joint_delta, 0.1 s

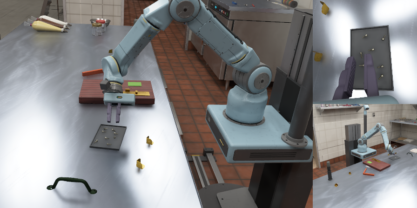R joints -15 45 -21 103 53 76 18, 586 138 66, 5 71 -70, 100 -7 0, 16. Torso joints 429. Base. Camera 576 1105 586, -13 -89 -43, -99 11 7

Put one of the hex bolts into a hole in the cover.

R538530535444407564453500
